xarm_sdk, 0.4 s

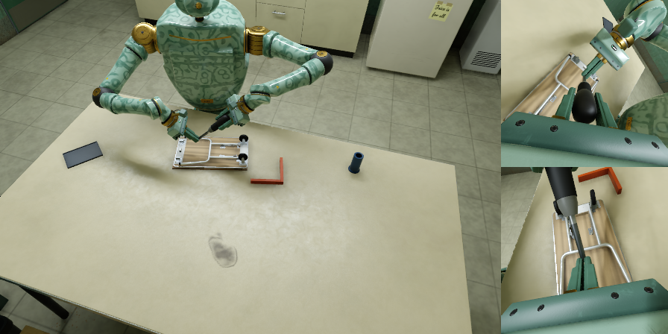R 467 -8 850, 0 66 -75, 100 -1 0, 2. L 468 101 942, 1 -74 -68, -87 -34 36, 34. Base. Camera 1473 246 1854, -65 -2 -76, -3 100 1
right.set_servo_cartesian([466.6, -8.3, 849.9, -179.7, -41.3, 89.2])
right.set_gripper_position(18)
left.set_servo_cartesian([467.6, 101.4, 942.1, 151.9, -40.0, -49.8])
left.set_gripper_position(263)
base.move(0.0, 0.0, 0.0)

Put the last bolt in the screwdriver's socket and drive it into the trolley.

right.set_servo_cartesian([466.4, -5.9, 852.4, -179.8, -42.0, 89.4])
right.set_gripper_position(26)
left.set_servo_cartesian([466.2, 100.4, 939.2, 151.6, -40.1, -49.9])
left.set_gripper_position(187)
